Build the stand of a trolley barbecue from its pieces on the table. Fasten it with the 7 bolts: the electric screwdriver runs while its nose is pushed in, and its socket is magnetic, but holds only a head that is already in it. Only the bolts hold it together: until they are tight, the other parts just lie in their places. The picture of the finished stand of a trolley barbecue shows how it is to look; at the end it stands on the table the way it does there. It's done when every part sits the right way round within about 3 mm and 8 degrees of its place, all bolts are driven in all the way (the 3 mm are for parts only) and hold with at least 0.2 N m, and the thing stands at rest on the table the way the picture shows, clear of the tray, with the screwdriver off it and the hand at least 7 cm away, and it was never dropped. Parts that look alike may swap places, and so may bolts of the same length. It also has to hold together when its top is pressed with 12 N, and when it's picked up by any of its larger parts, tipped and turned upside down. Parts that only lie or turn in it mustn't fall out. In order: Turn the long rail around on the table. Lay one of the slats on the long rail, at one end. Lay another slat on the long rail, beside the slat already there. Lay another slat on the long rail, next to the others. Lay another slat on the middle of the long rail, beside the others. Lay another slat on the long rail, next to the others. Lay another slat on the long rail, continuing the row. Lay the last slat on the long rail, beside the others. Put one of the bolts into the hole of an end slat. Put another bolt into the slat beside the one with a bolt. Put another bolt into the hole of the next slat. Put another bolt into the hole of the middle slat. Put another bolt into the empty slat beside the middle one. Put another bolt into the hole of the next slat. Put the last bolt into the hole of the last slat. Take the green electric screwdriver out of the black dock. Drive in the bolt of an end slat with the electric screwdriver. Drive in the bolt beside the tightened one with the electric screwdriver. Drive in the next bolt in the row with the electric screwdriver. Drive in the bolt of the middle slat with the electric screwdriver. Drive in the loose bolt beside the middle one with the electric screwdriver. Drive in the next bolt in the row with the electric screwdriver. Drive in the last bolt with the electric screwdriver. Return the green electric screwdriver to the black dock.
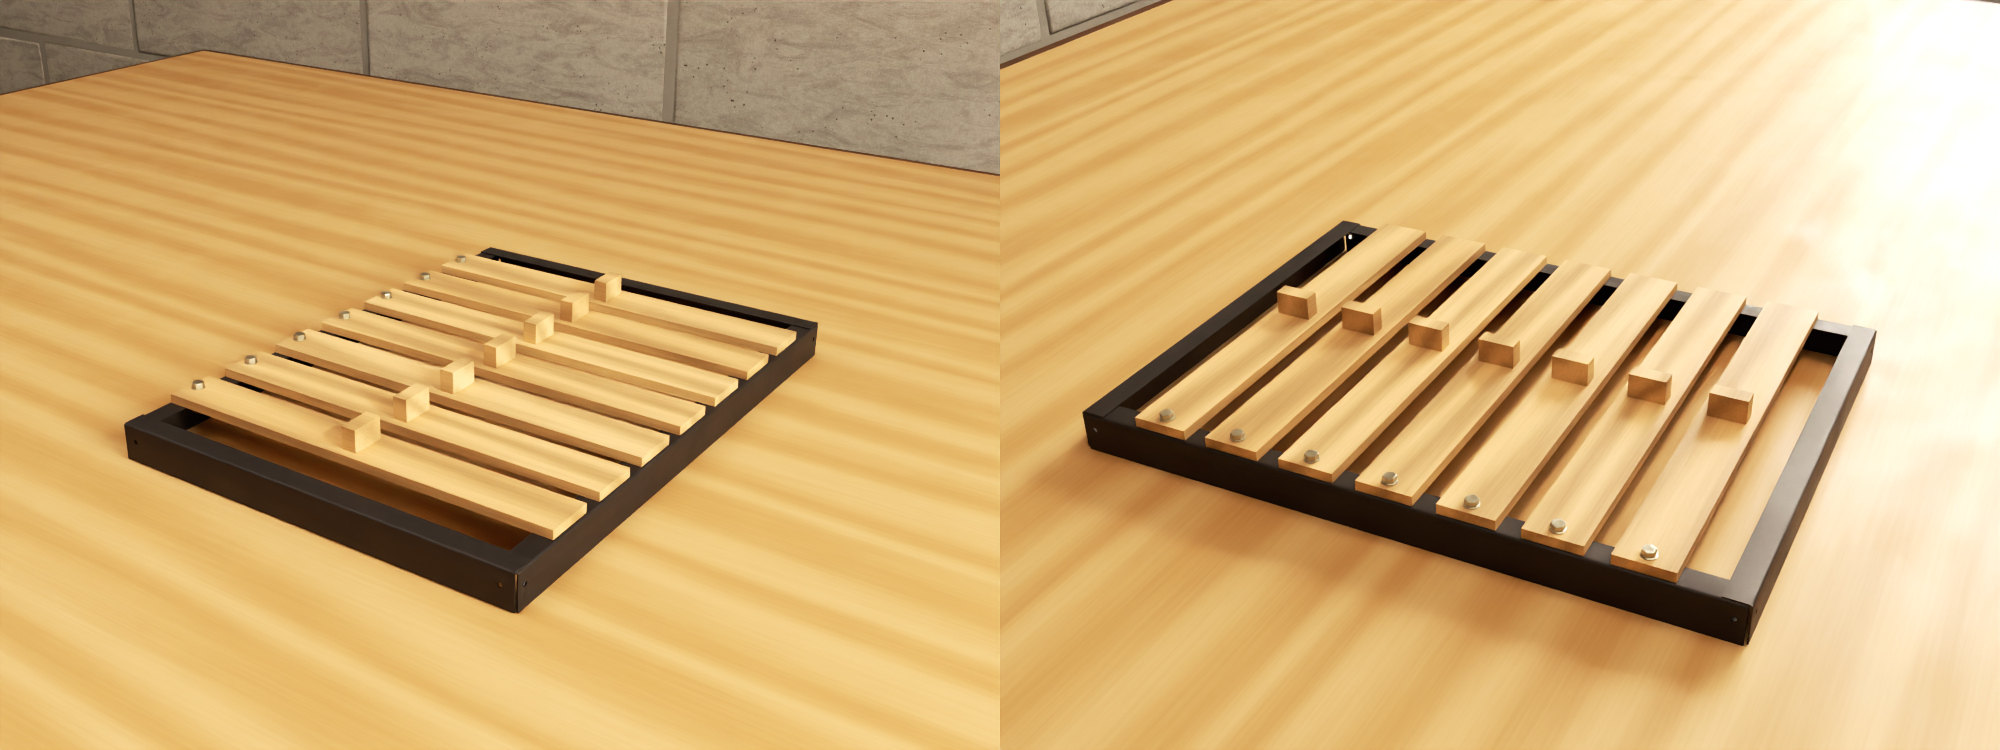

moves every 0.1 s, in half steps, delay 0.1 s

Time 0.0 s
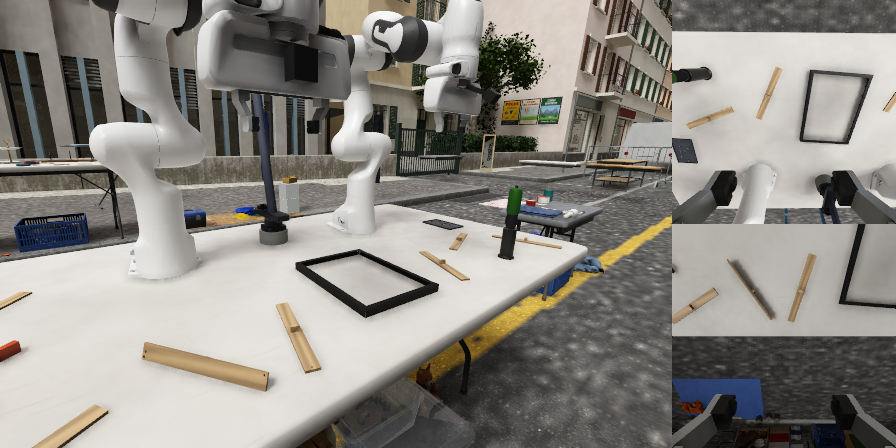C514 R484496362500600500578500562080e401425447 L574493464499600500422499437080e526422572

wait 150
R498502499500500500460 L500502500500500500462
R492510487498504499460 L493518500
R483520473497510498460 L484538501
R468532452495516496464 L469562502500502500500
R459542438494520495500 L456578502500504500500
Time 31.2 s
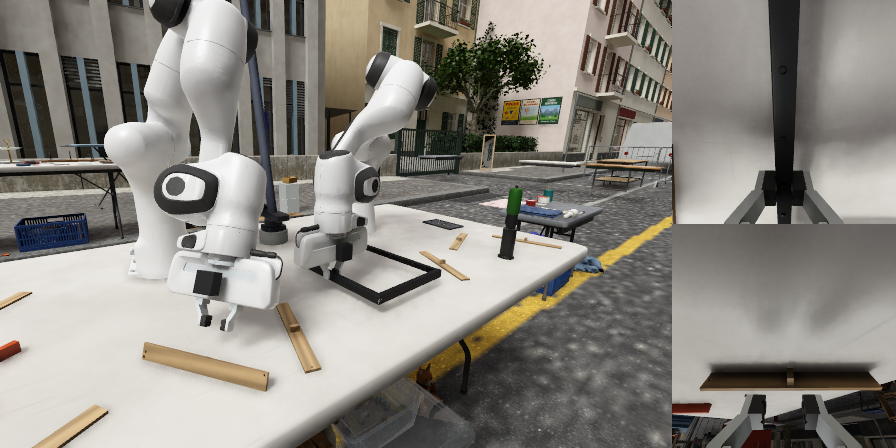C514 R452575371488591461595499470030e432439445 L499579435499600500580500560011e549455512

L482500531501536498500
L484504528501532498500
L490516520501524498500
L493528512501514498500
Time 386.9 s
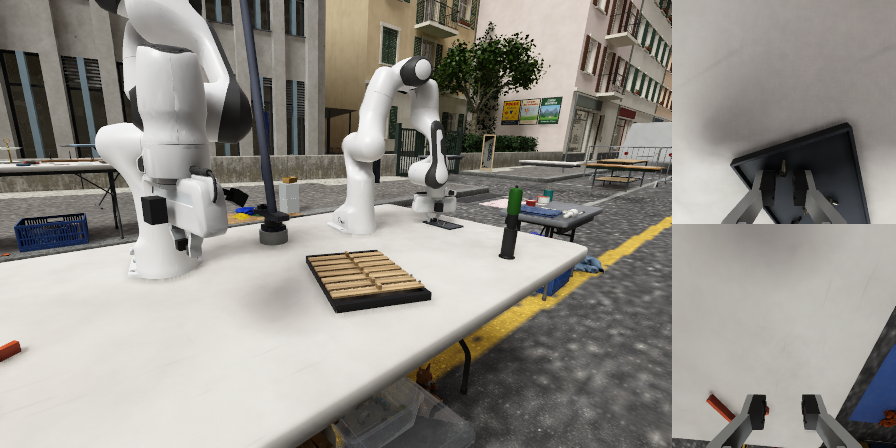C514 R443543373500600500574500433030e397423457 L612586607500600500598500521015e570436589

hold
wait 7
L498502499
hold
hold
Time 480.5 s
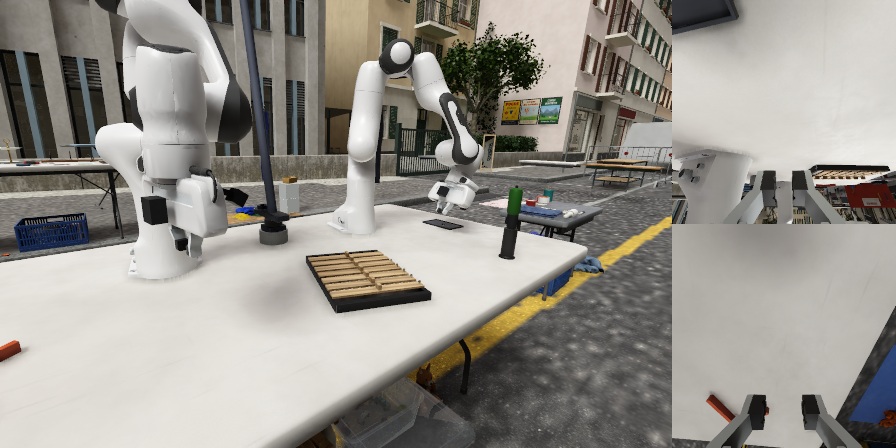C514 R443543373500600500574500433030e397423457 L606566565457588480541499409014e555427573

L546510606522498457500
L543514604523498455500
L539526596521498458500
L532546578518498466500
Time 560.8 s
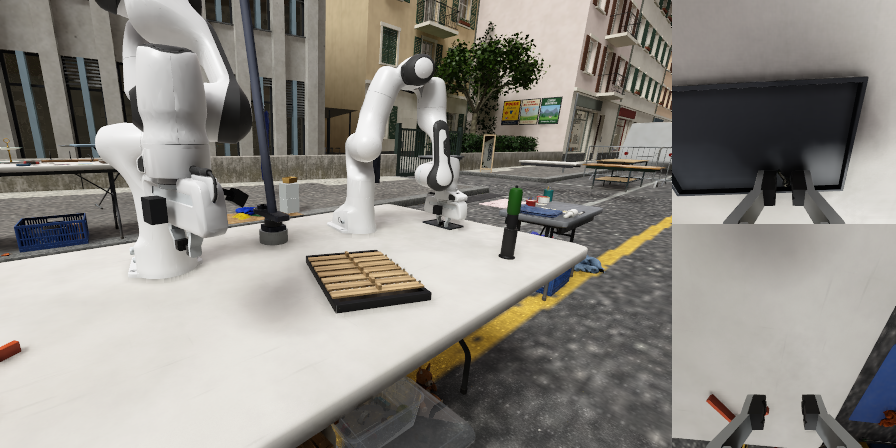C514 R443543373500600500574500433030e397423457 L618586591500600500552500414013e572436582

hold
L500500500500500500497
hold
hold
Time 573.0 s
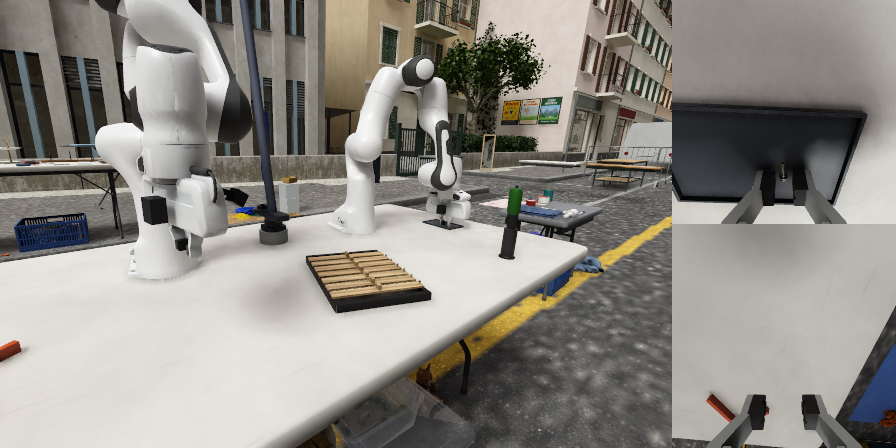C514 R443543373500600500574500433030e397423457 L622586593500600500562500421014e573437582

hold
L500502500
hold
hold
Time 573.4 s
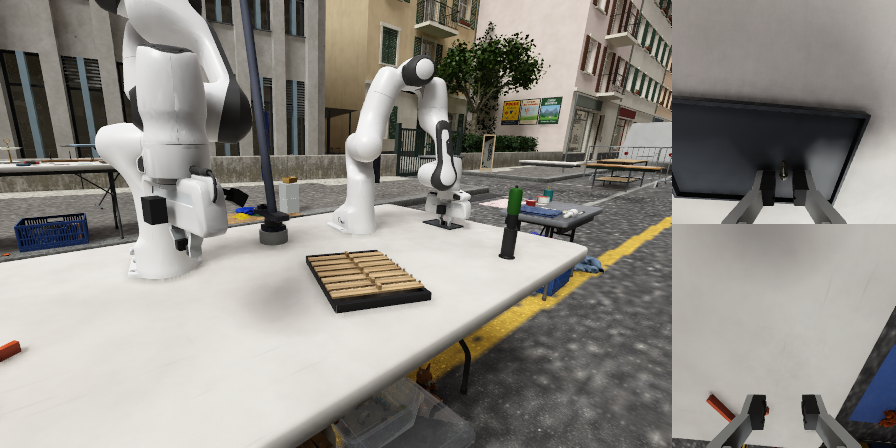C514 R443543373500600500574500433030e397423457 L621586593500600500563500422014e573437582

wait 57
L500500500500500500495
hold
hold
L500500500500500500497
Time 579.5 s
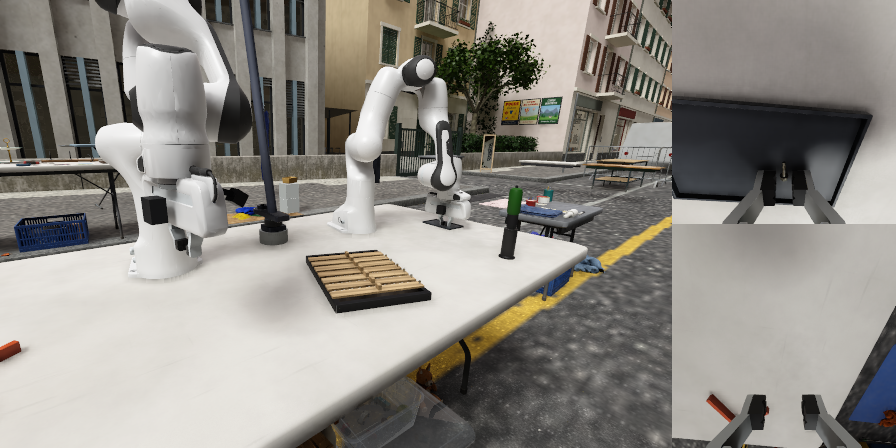C514 R443543373500600500574500433030e397423457 L621586593500600500563500422009e573437582

hold
hold
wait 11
L498484499
L500464497
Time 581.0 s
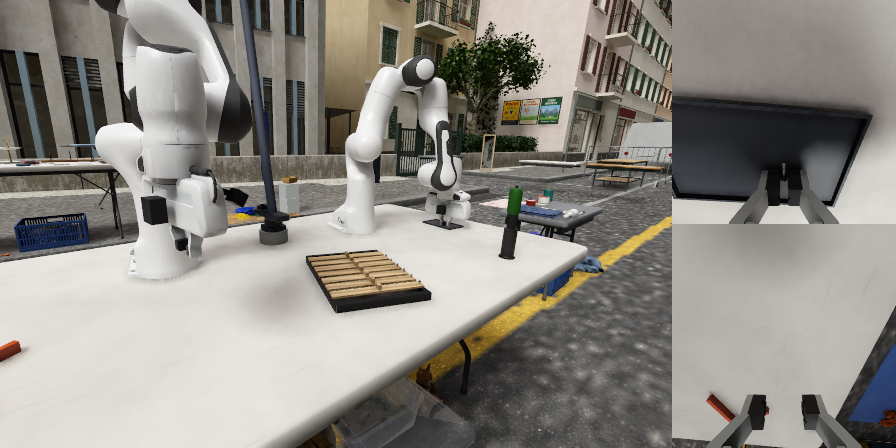C514 R443542373500600499574500433030e397423457 L621585593500600500563500422007e573436582

L489444484495500506500
L472438464487504518500
L452448440479506529500
L436468418471508539500
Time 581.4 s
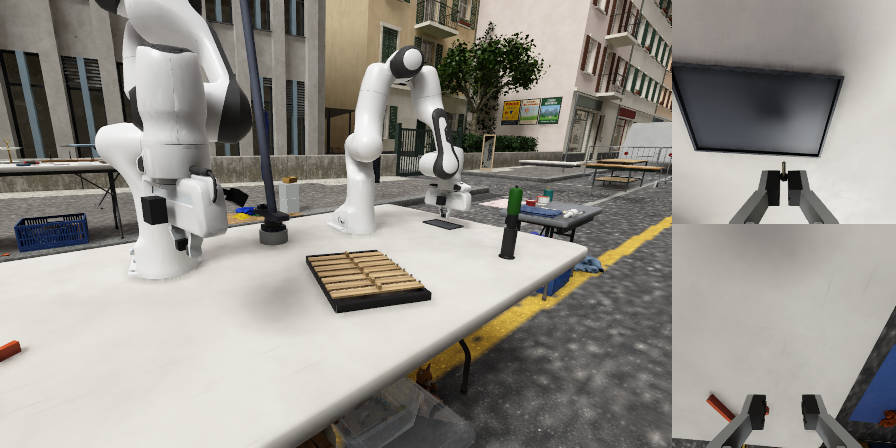C514 R443543373500600500574500433030e397423457 L616574586489599492561500421007e559428579

L430482406468510543500
L434486404469510542500
L437488404473510540500
L436488405475510537500
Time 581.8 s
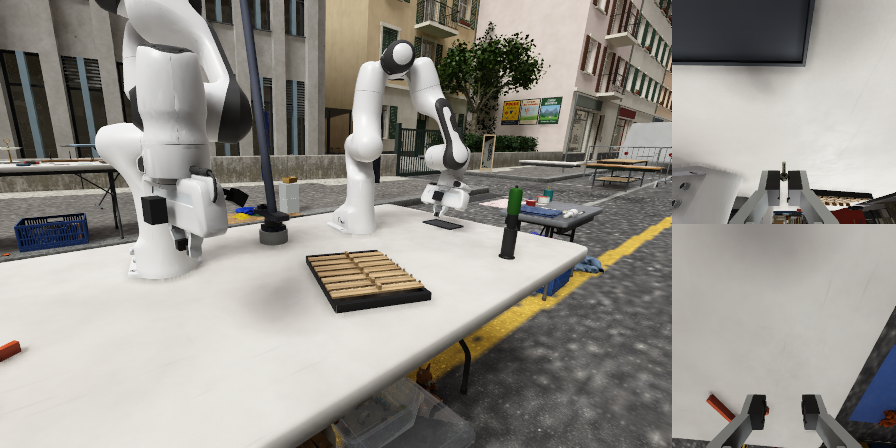C514 R443543373500600500574500433030e397423457 L602571566461589474555500417007e556427576

L436490405480510530500
L437492404484508525500
L439494400487508520500
L440492399491510516500
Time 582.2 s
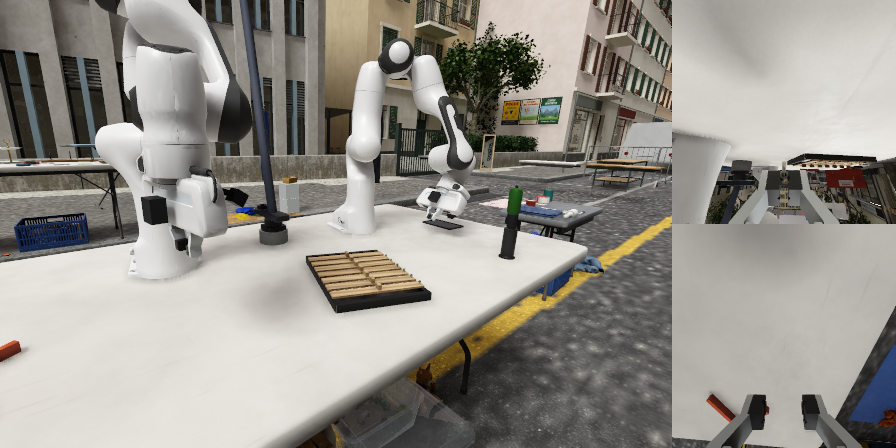C514 R443542373500600500574500433030e397423457 L589569546444577468550500413007e556427571

L442492397493510512500
L443494398493510512500
L440496399492508514500
L439496400492508514500
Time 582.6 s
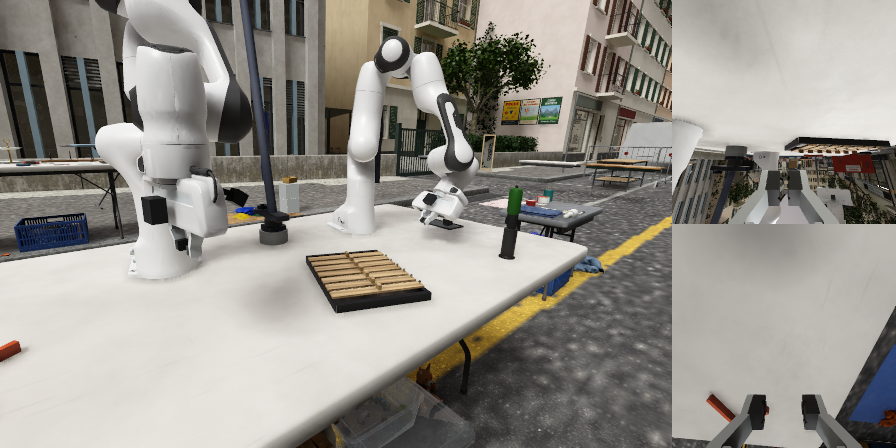C514 R443543373500600500574500433030e397423457 L576567525435570470543501410007e556428565

L431496405491508516500e517510477
L423496409490510517500
L420498413489510522500
L419502418489508524500
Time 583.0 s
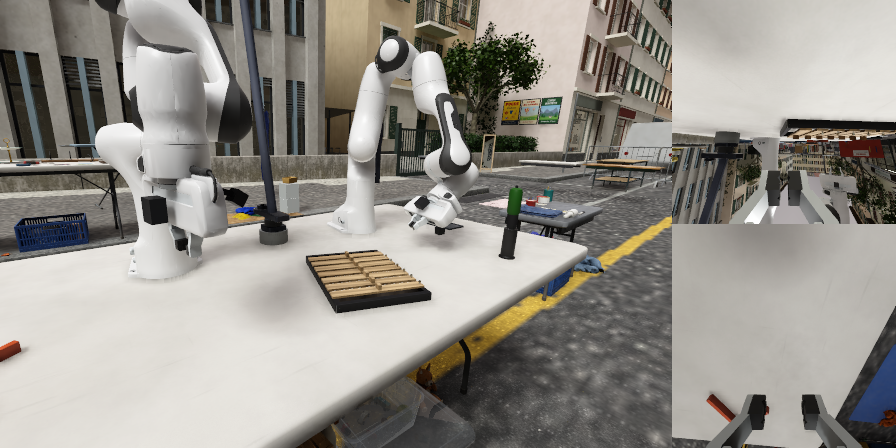C514 R443543373500600500574500433030e397423457 L561567507425560471536501407007e559430560

L418502422490508527500
L419500425490508527500e556538474
L420506433490508527500
L424516444489504524500
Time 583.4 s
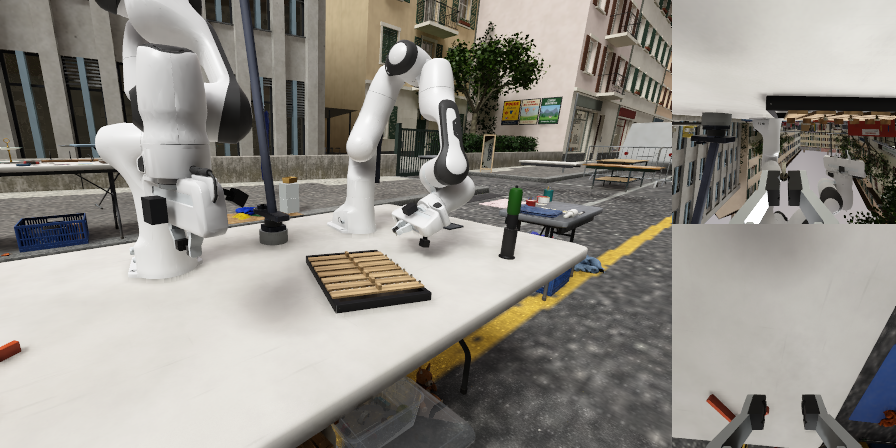C514 R443542373500600499574500433030e397423457 L544567492414543473530501405007e570437554

L440524460492502521500
L458528476494500515500
L477522488497500508500
hold
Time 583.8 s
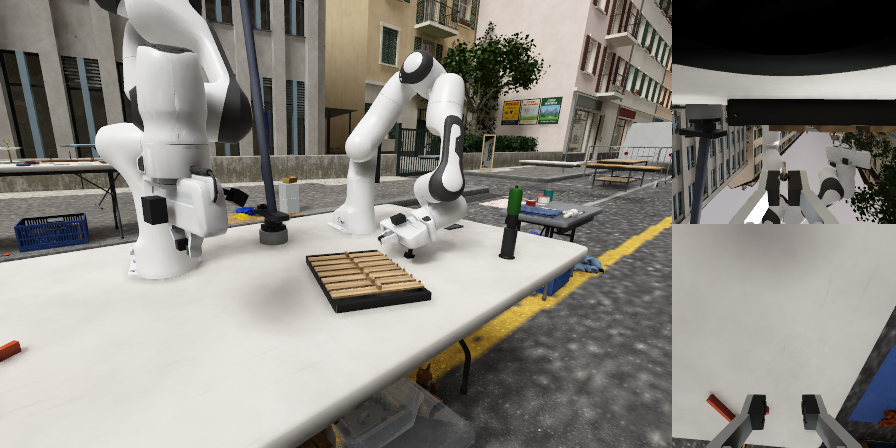C514 R443542373500600499574500433030e397423457 L534572486409532473528501404007e580447549

hold
hold
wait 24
L503508500
L504518501
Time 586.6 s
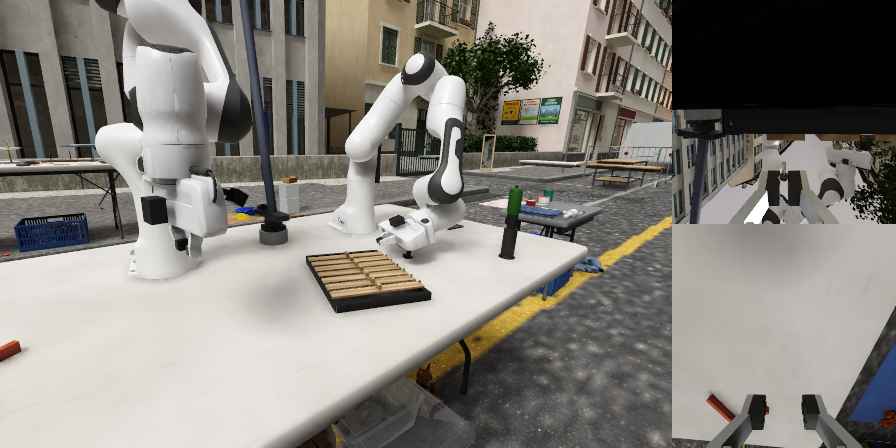C514 R443543373500600500574500433030e397423457 L534572486409532473529501404007e580448548

L503524502
L499522502
L500514500
hold
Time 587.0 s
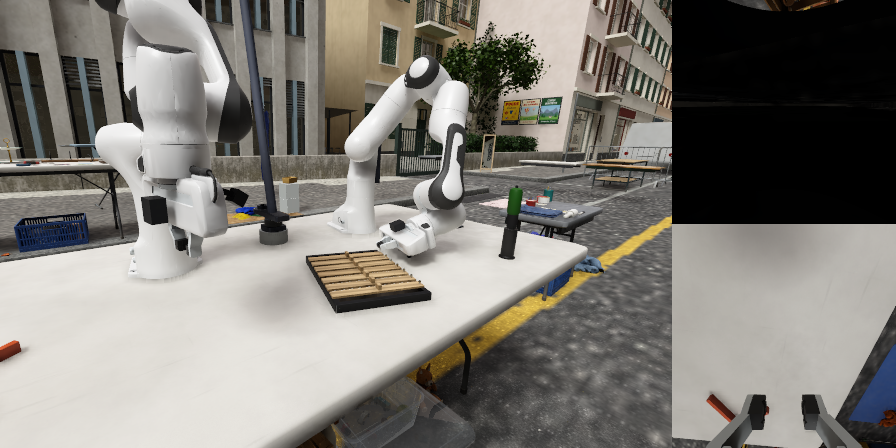C514 R443543373500600499574500433030e397423457 L535577486409532473529501404007e584451547

hold
L500500500
hold
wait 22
L500502500497500498500
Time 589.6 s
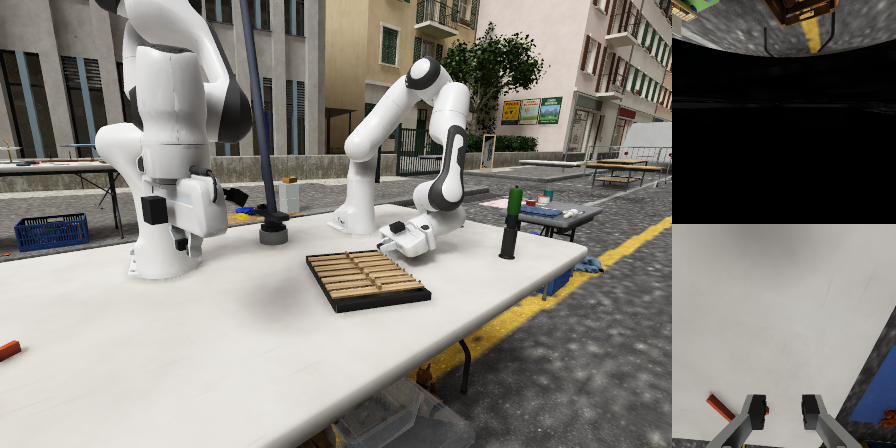C514 R443543373500600500574500433030e397423457 L535577486409532473529501404007e584451547

L500504500496500495500
L498504499
L498504499498500499500
hold
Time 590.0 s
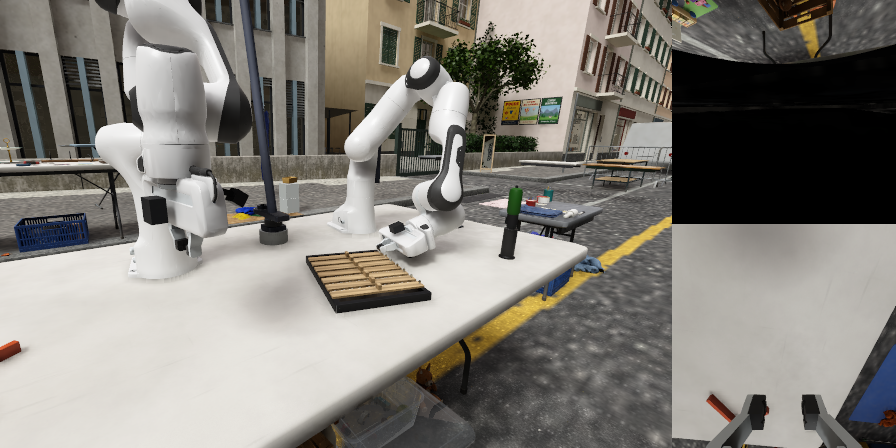C514 R443543373500600500574500433030e397423457 L535578486410533472529498404007e583451547

L500502500
hold
hold
hold
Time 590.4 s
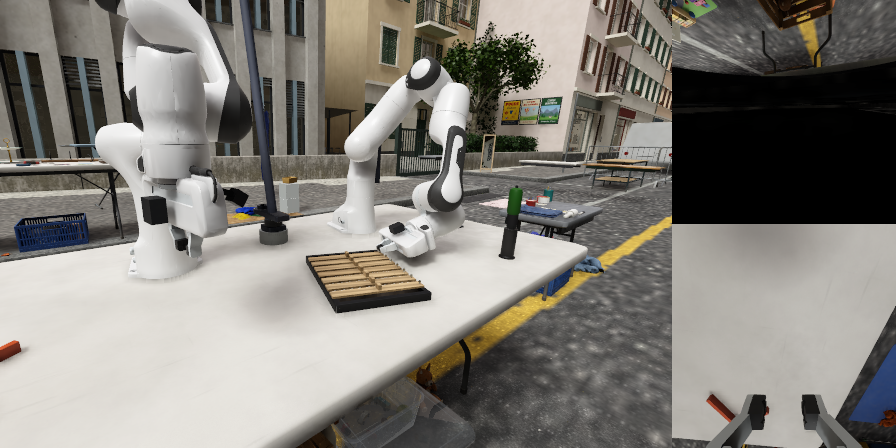C514 R443543373500600500574500433030e397423457 L535578486410533472529498404007e584452547

hold
hold
hold
hold
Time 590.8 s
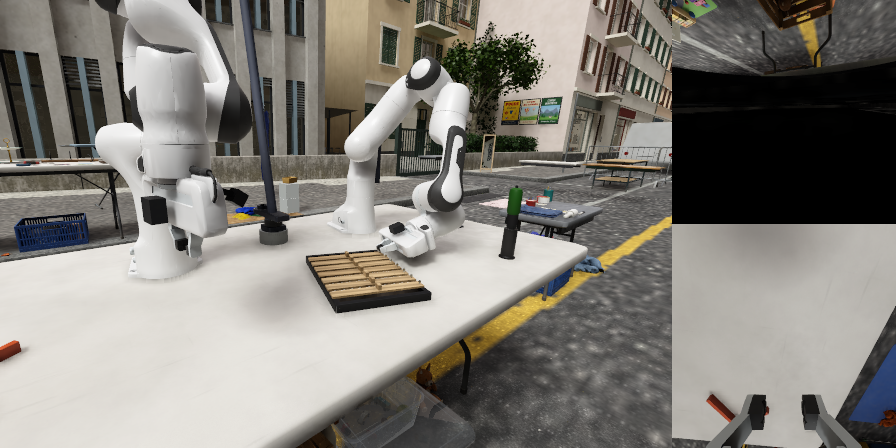C514 R443543373500600500574500433030e397423457 L535578486410533472529498404007e584452547

hold
hold
hold
hold
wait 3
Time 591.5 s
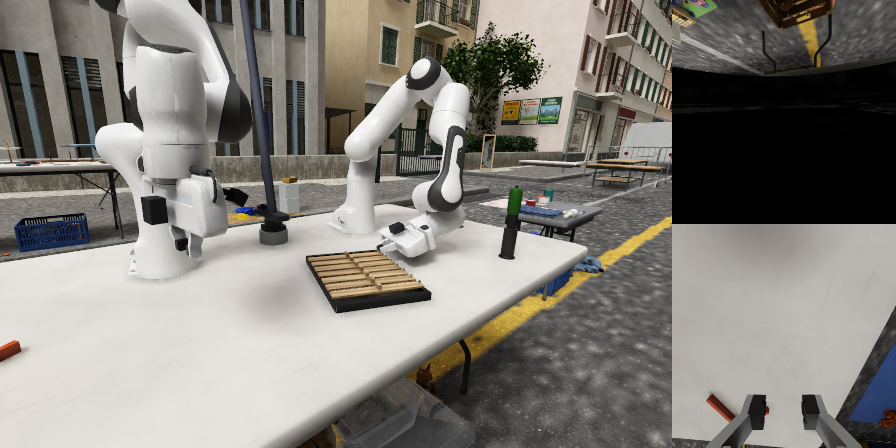C514 R443543373500600500574500433030e397423457 L535578486410533472529498404007e584452547

hold
L500502500
L500504500
hold
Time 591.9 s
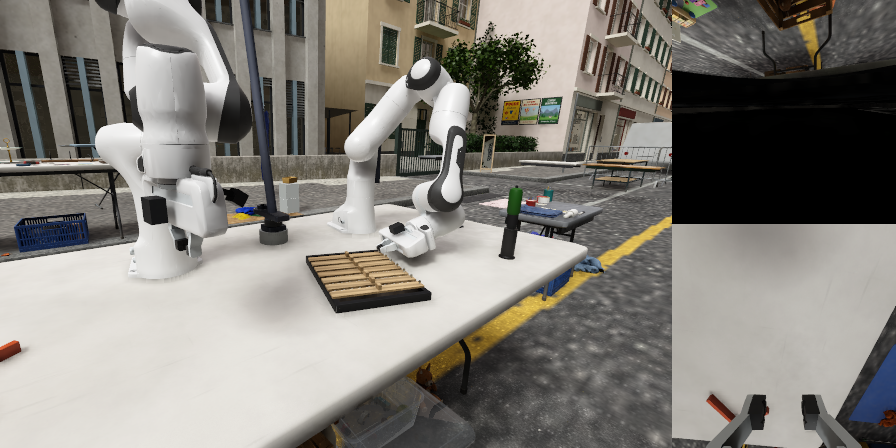C514 R443543373500600500574500433030e397423457 L535579486410533472529498404007e584452547

hold
hold
hold
hold
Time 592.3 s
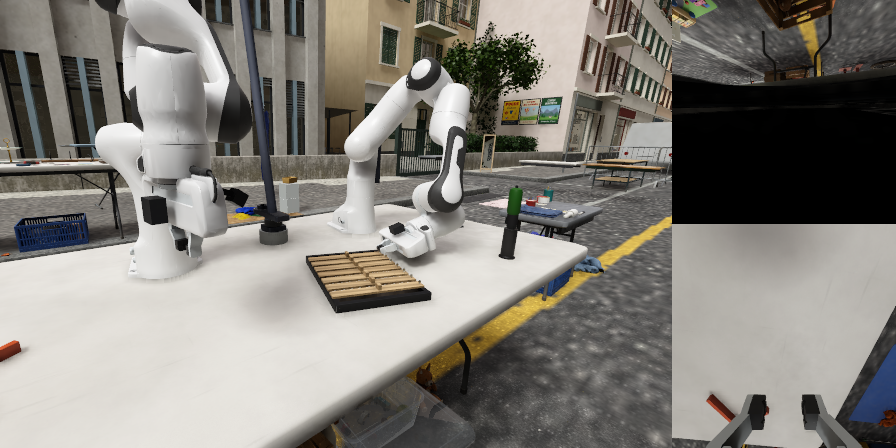C514 R443543373500600500574500433030e397423457 L535579486410533472529498404007e584452547

hold
hold
hold
hold
hold
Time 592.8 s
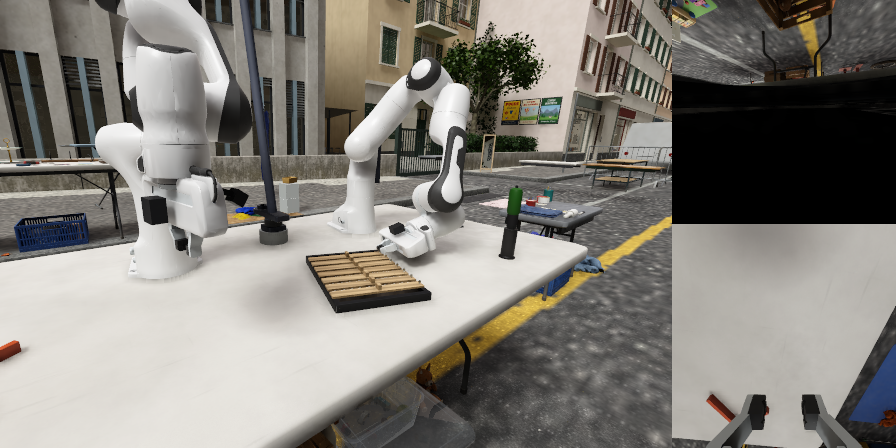C514 R443543373500600500574500433030e397423457 L535579486410533472529498404007e584452547

hold
hold
hold
hold
hold
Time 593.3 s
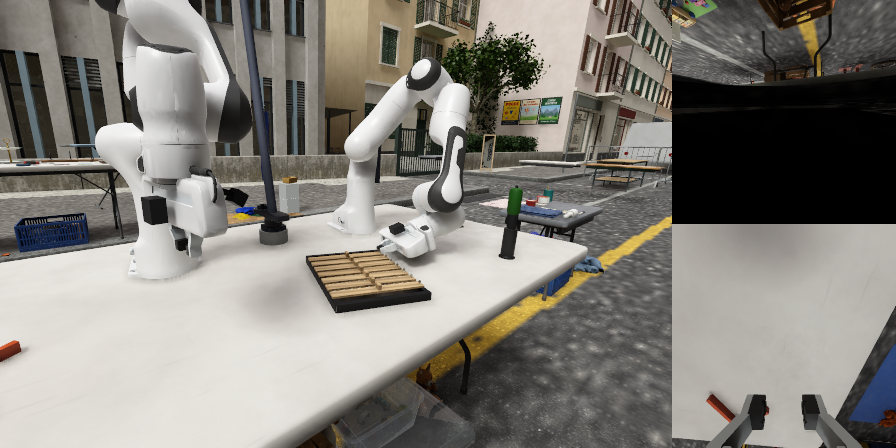C514 R443543373500600500574500433030e397423457 L535579486410533472529498404007e584452547

hold
hold
hold
hold
hold
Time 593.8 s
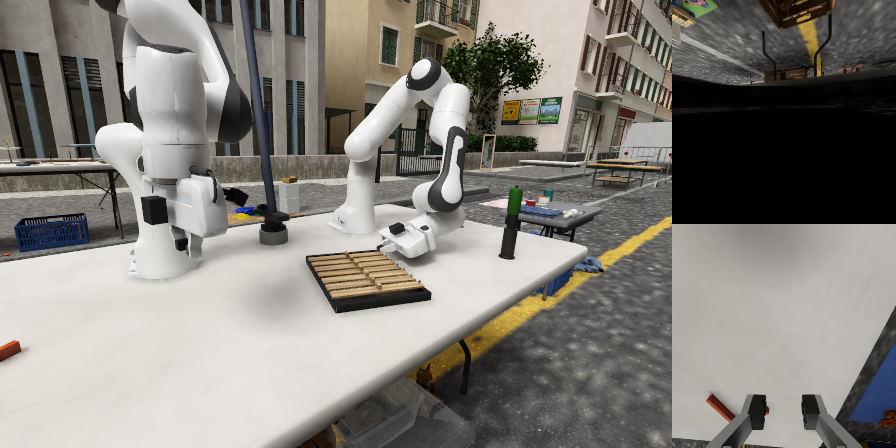C514 R443543373500600500574500433030e397423457 L535579486410533472529498404007e584452547

hold
hold
hold
hold
